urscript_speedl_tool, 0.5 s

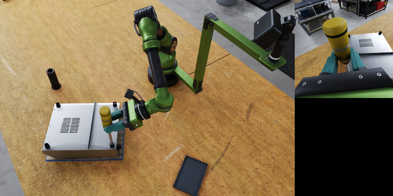R -145 780 556, -90 41 -13, -15 0 99, 36. Camera 997, 0 75 66, 100 1 0

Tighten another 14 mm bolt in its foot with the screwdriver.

speedl(in_tool([0.002, -0.001, 0.002, 0.00, 0.00, 0.00]), a=5)
rq_move(185)
